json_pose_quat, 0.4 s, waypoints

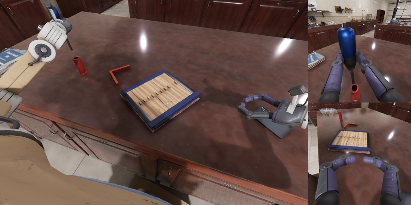R 498 -82 188, 31 86 -40, 94 -34 0, 14, tips 0 -15 130, 0 15 130. L 518 742 294, 70 71 -12, 71 -70 3, 20, tips 0 -8 150, 0 -44 156. Base. Head 28 50. Camera 95 38 544, 56 30 -77, 47 -88 0
{"right": {"position": [0.498, -0.082, 0.188], "rotation": [0.316, -0.685, -0.482, -0.445], "gripper": 0.014, "thumb": [0.000, -0.015, 0.130], "index": [0.000, 0.015, 0.130]}, "left": {"position": [0.518, 0.742, 0.294], "rotation": [0.246, -0.687, -0.300, -0.614], "gripper": 0.020, "thumb": [0.000, -0.008, 0.150], "index": [0.000, -0.044, 0.156]}, "base": [0.000, 0.000, 0.000], "head": [0.489, 0.874]}

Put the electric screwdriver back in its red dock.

{"right": {"position": [0.498, -0.081, 0.188], "rotation": [0.317, -0.685, -0.482, -0.445], "thumb": [0.000, -0.016, 0.131]}, "left": {"position": [0.518, 0.741, 0.275], "rotation": [0.245, -0.686, -0.306, -0.613], "gripper": 0.005, "thumb": [0.004, -0.059, 0.106], "index": [-0.004, 0.025, 0.139]}, "head": [0.487, 0.874]}
